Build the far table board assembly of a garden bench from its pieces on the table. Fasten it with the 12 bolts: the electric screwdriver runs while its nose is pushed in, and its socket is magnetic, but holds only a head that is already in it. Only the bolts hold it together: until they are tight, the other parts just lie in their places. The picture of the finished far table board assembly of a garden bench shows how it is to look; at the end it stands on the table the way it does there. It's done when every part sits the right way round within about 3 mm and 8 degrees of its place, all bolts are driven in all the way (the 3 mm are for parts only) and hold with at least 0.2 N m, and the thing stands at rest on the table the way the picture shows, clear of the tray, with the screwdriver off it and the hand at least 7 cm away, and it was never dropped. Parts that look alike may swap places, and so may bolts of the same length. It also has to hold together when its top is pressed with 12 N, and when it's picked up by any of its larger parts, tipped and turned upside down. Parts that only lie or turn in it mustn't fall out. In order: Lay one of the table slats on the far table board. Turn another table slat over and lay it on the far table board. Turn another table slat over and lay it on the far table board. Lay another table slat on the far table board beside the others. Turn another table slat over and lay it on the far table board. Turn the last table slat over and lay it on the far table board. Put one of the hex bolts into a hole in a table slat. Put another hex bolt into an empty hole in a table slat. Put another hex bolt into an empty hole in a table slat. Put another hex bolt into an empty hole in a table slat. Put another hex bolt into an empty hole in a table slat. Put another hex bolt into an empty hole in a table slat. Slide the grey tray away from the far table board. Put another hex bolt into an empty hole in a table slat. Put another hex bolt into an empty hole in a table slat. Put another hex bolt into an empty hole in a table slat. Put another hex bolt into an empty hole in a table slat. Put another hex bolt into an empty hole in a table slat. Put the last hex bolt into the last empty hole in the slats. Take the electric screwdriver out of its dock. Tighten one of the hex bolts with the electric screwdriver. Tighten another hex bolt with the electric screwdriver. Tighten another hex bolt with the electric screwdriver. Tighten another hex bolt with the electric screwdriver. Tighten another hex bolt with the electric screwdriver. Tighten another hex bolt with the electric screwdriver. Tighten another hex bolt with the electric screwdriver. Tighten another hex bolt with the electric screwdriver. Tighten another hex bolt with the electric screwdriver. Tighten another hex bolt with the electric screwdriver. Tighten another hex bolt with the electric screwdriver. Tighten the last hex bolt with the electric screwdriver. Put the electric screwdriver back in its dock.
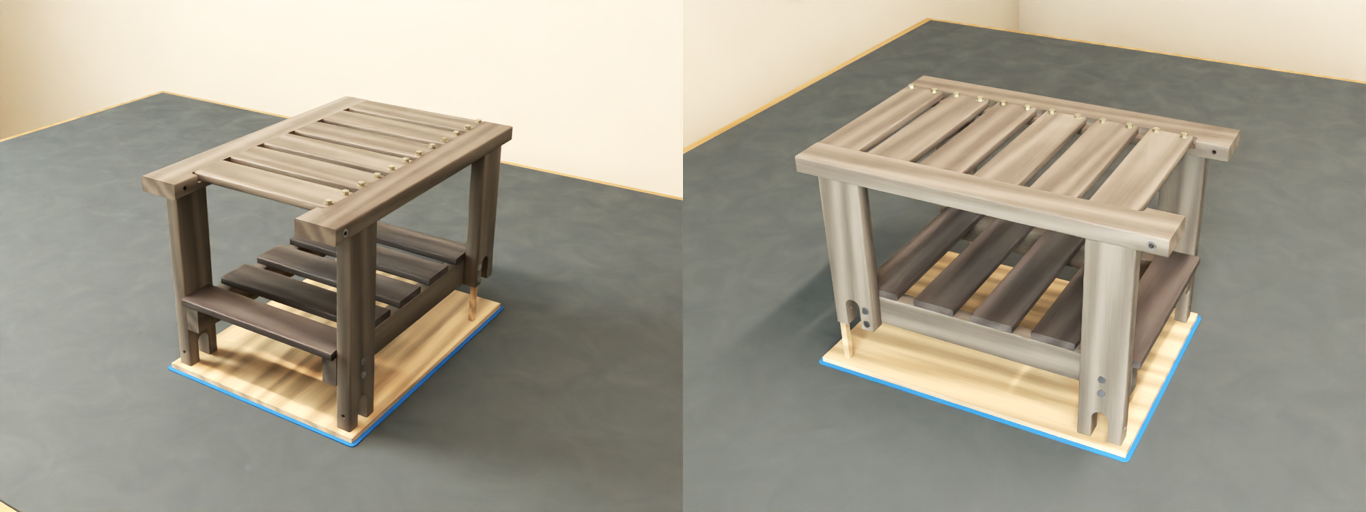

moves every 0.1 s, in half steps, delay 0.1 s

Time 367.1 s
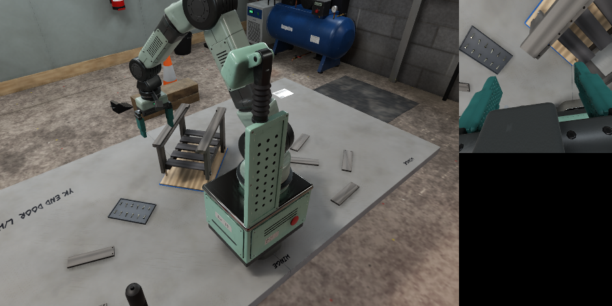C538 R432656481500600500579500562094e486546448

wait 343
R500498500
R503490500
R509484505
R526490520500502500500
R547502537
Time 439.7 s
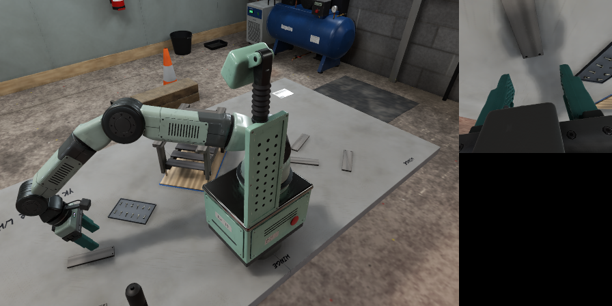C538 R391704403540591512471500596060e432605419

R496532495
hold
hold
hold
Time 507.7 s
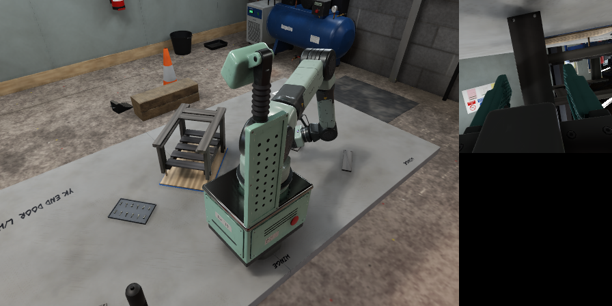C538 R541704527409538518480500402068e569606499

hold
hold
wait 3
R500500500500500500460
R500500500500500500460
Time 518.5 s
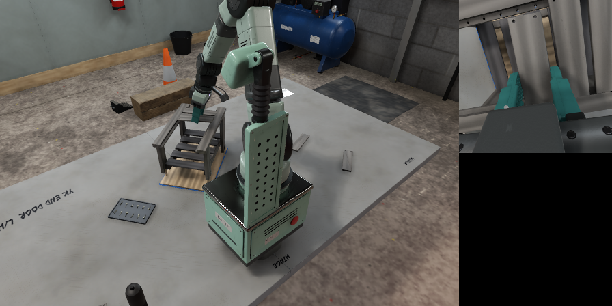C538 R462665514473596507525500597037e511547467

R483520498
R493510501
hold
hold
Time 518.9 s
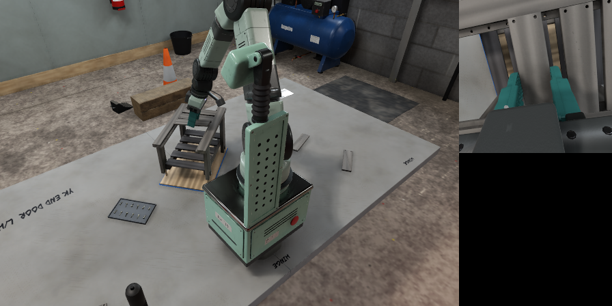C538 R459669514472596507523500597037e508549471

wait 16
R501504502501498502500
R504508502
R501510502
R498510501
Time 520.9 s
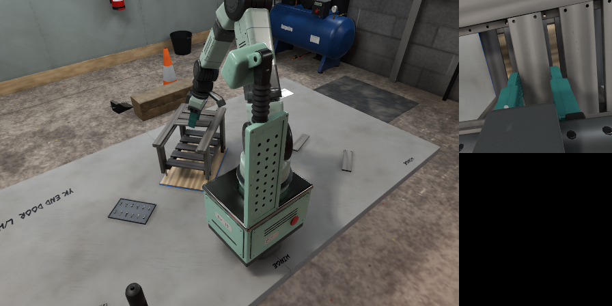C538 R459670514472596507522500597037e509550471

R497508502
R497506502
R496504501500500503500
R497504500501500507500
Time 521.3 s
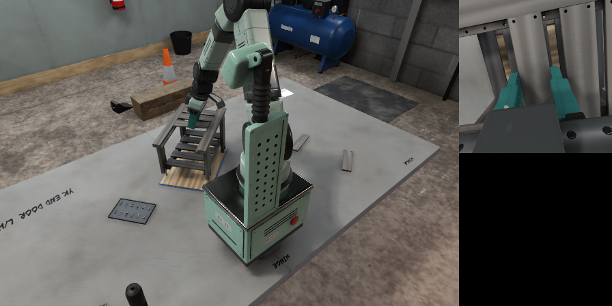C538 R459671514472596507523500597037e508551473

R497506500502500509500
R498506501502500509500
R500504500
R500502500
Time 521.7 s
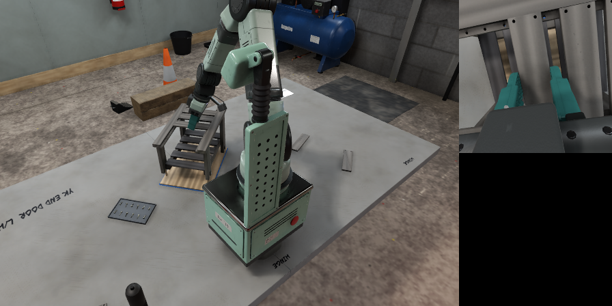C538 R459672514466594508523500597037e512552475

R499502498
R500502500500500500517
hold
hold
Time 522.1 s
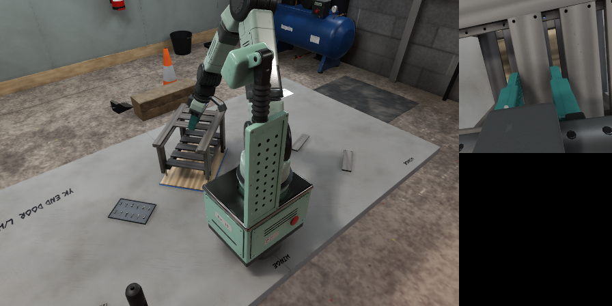C538 R459673514466594508523500597043e513552476

hold
hold
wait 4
R500498500501500492500
R499498498503500478500
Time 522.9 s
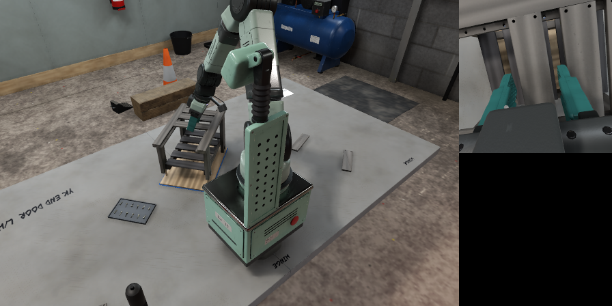C538 R459673514466594508523500597054e513552476

R499496498506500468500
R500496500506502465500
R498494501507502464500
R501494502506504465500
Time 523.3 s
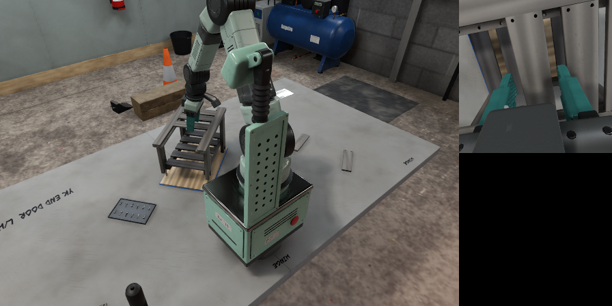C538 R459672514488599511523492597054e498550468

R501496504505504474500
R502498509505502486500
R504500512504500495500
R504500512
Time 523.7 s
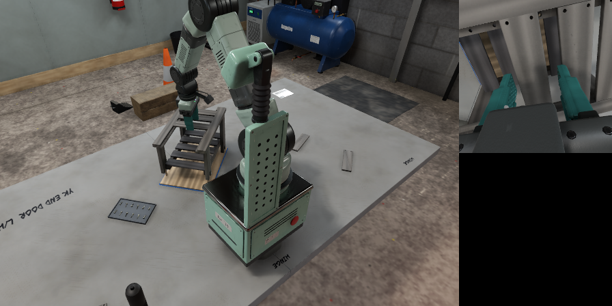C538 R459671515503599515523485596054e487551463

R501500512
R503500510
R502500509
R501500507
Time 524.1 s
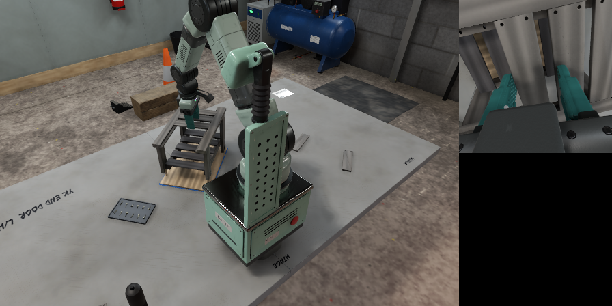C538 R460671518503599515522485596054e487552464

R501500504
hold
R500498500
R500494500
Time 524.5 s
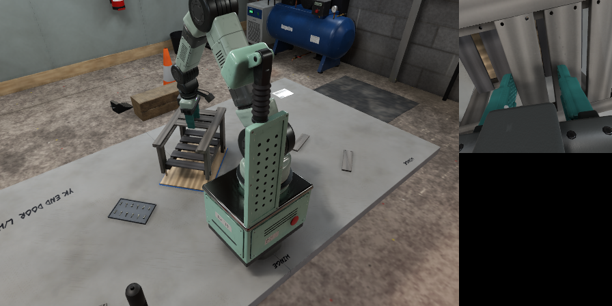C538 R460671518503599515522485596054e487552464

R499492498
R499490498
R499488498
hold
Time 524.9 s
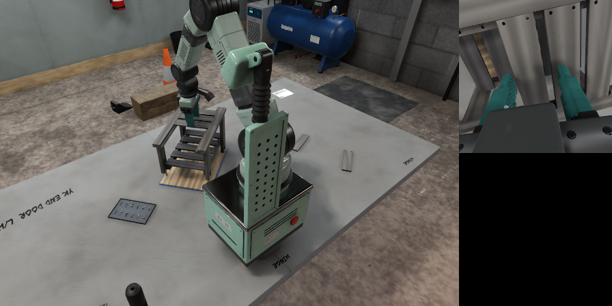C538 R460669518503599515522485596054e488551464

hold
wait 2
Re526498518
hold
hold
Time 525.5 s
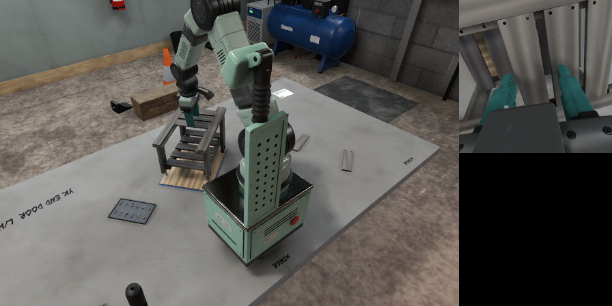C538 R459669518503599515522485596054e490551464

R499500498
hold
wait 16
R500494500
R503482500
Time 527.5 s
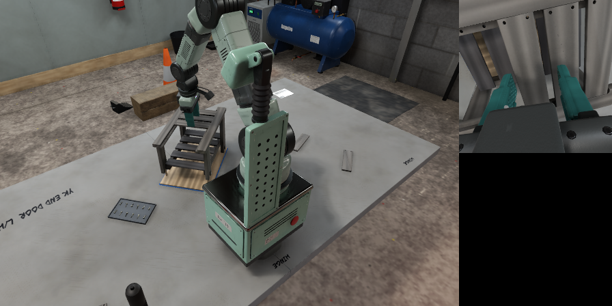C538 R460669518503599515522485596054e491551465

R516470505500498500500
R541464511500496500500
R569470517498492501500
R591484523498484501500
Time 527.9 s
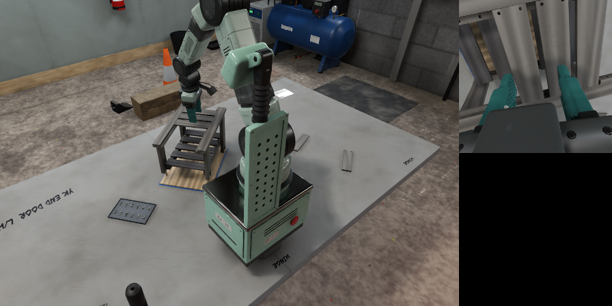C538 R463664519503599515521485597054e495548463

R600502528497476500500
R603514532496470501500
R604524530494466499506
R605530528494464499500
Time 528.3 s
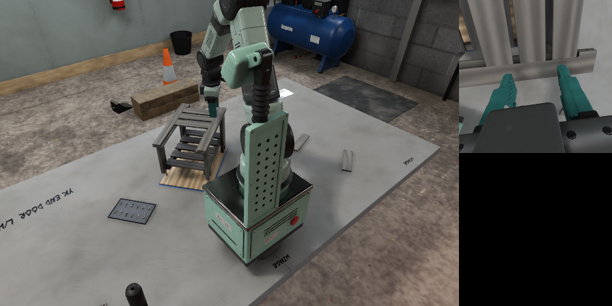C538 R483663525500599513506487599054e507546465

R604534526496464498500
R606538526497464500500
R606540526497464500500
R604540526496464498500
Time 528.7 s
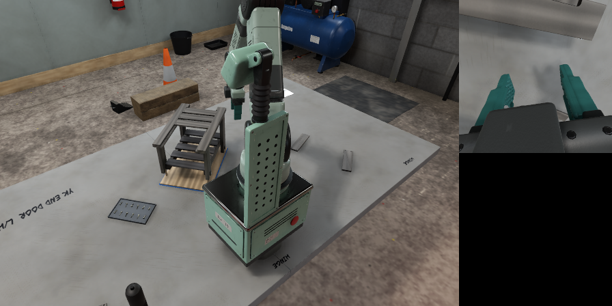C538 R505670530498600510481490598060e520550473

R596540527496464498500
R600542528496464498500
R599544530496464498500
R596546527498464497500
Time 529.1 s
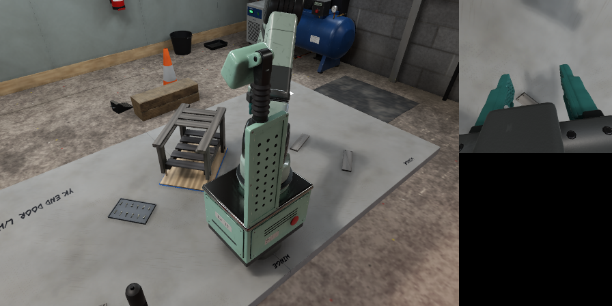C538 R526678536496600506456493590060e535557481

R600550524498464497500
R601552526498464497500
R596552527498466497500
R595556525496466495500
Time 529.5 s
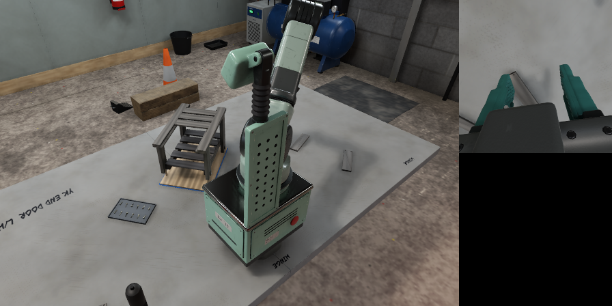C538 R547688542497600502434496575060e550568487

R592558525498470497500
R584558521498476497500
R572554518500482497500
R558548513500488497500
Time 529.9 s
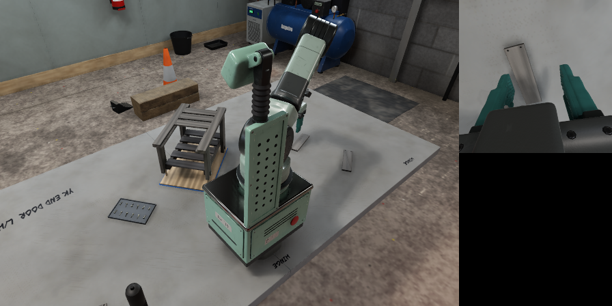C538 R565700546499600499420500560060e563581492

R542540508
R525534506
R514526505
hold
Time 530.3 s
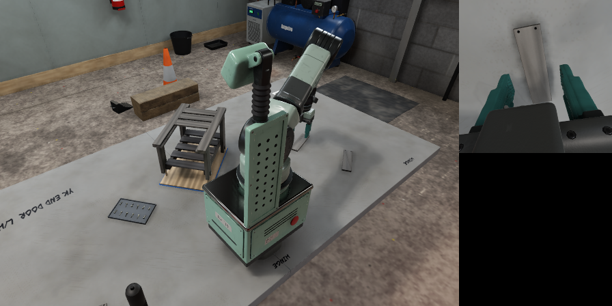C538 R575709549500600499417500555060e568591494

R501504502
hold
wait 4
R500504500
R500520500
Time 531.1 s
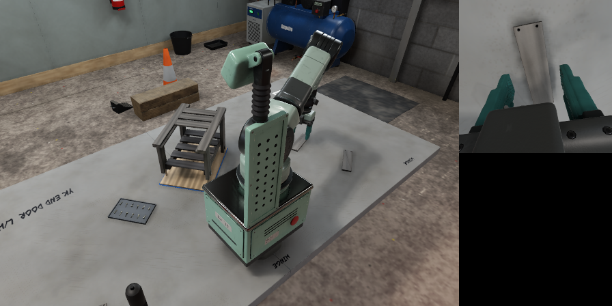C538 R575711549500600499417500555060e569592494

R500536500500498500490
R500544500
R500540500
R500532500
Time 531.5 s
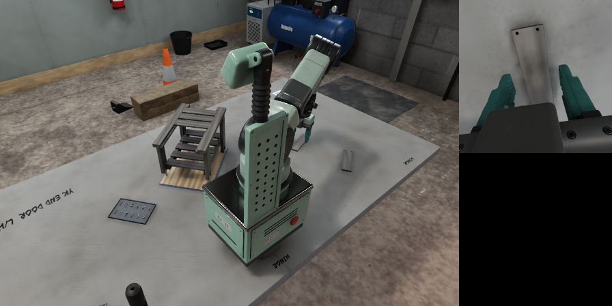C538 R575717549500600499416500555051e569597496

R500522500
R500510500
R500502500502500499460
R500500500502500499460
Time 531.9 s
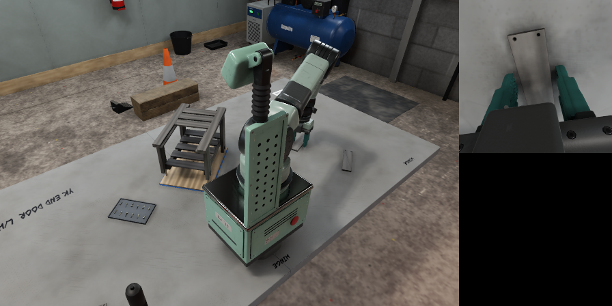C538 R576722549500600499416500555050e569600497

R500500500500500500490
R500500500500500500490
R500500500500500500490
hold
hold
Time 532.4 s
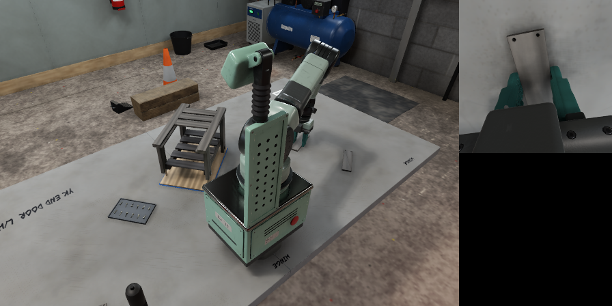C538 R575722549500600500416501555037e569600497

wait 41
R500498500
R499486498
R495468496
R484446492500502500500
R472432486500506500500
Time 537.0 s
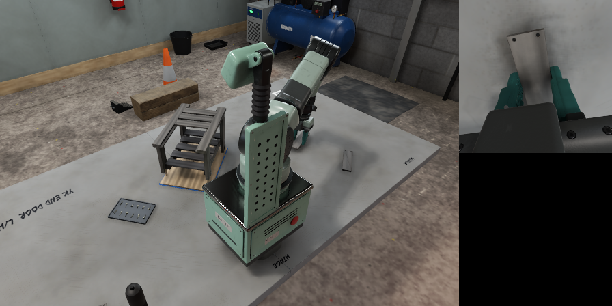C538 R575718548501600500416500555037e569597497

R455420484500510500500
R441418480500516500500
R433420476500522500500
R428422472500526500500
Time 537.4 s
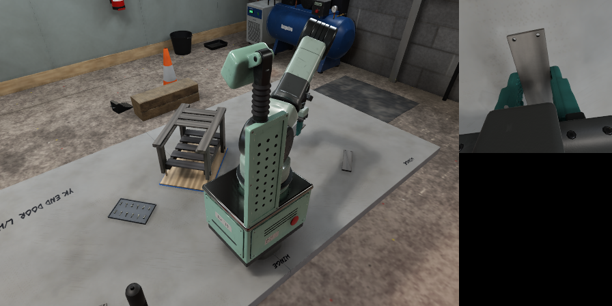C538 R565701544501600501422500562037e563582492

R425428472500528500500
R417430471500530500500
R414432471500530500500
R413436469500530500500
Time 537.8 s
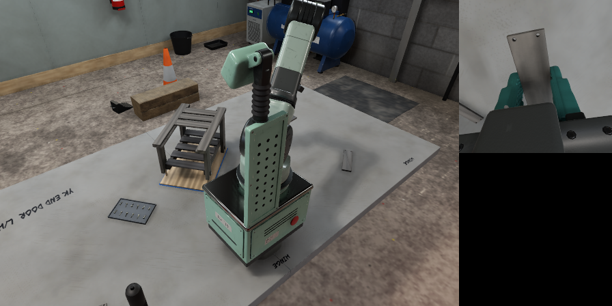C538 R548686538502600501436500577037e550566486

R416442469500530500500
R416448469499530498500
R411452467499530498500
R410456466500530500500
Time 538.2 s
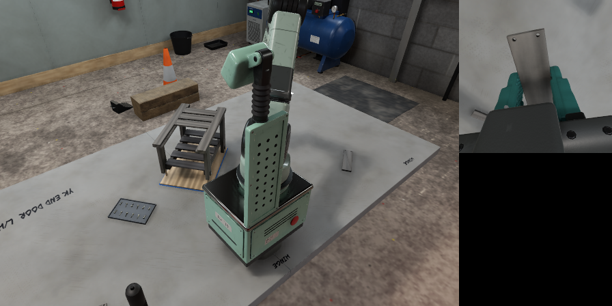C538 R530674532503600501454500589037e536555479

R403454463502532499500
R402458462499530498500
R398462463499530498500
R396468467500530500500
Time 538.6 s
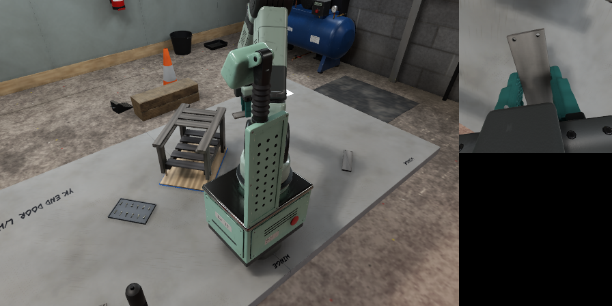C538 R510665524504600501475500597037e523548470

R396476467500530500500
R396484464499530498500
R397488461499532498500
R398492463499530498500
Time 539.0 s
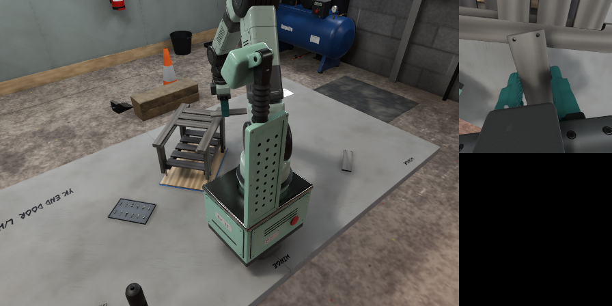C538 R489660517505600500497500600037e513545465

R396500464500528500500
R397508466500526500500
R403516466500520500500
R414522468500514500500
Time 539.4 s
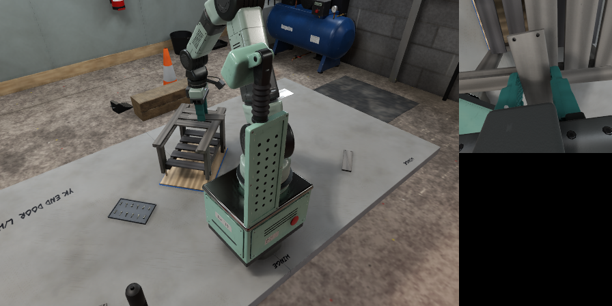C538 R467661509506600499517500599037e503546464

R431526473500508500500
R450528478500506500500
R469526486
R482520493
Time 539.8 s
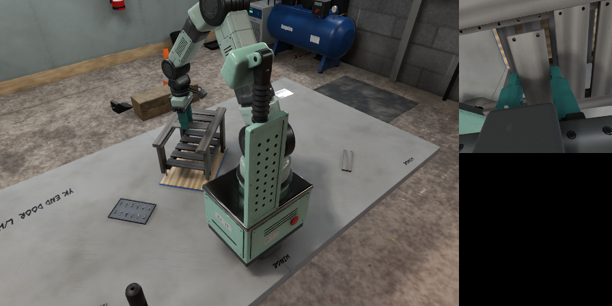C538 R454666504507600498523500597037e494550466

R493512498
hold
hold
hold
hold
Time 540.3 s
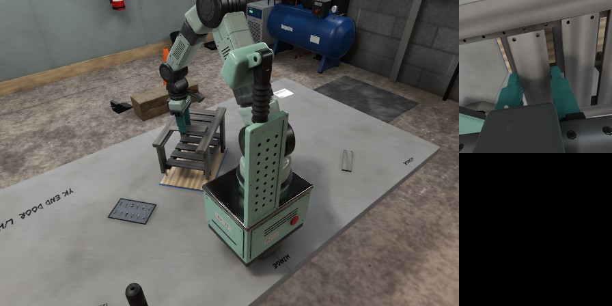C538 R453668503506600498523500597037e492551467

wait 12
R498504501
R498508501
R498510501
R498510501
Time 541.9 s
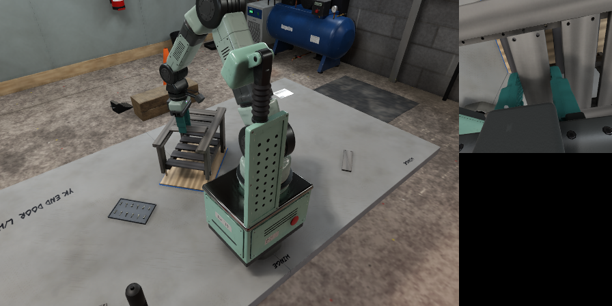C538 R453670503506600498523500597037e492552467

R498510501
R496508501
R494504502500500503500
R496504501501500504500
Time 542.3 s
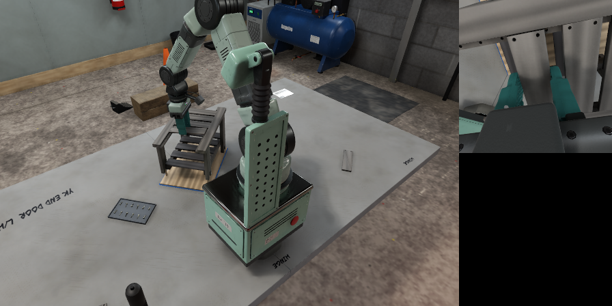C538 R452671504506600498523500597037e491553469

R497504500501500507500
R497504500502500509500
R497504500502498509500
hold
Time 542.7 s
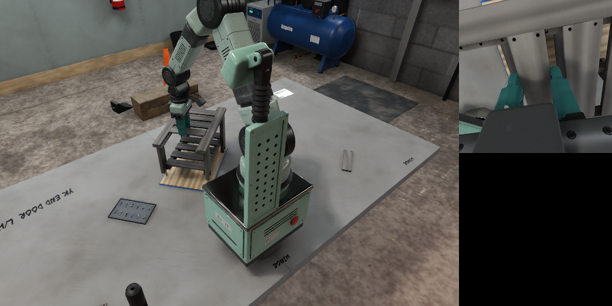C538 R452672504501600499523501597037e492553469

R497502500
hold
R497502500500500500517
hold
hold
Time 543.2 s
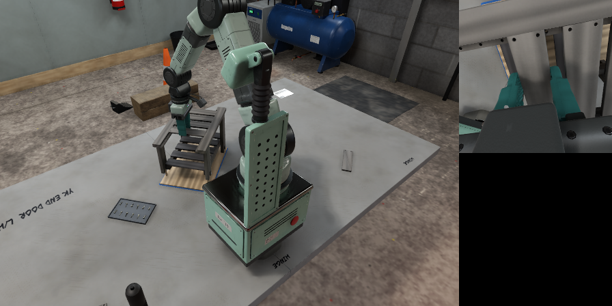C538 R452673504500600499523501597038e492552469

R500500500
hold
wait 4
R502498499507500499500
R504496499516500498500
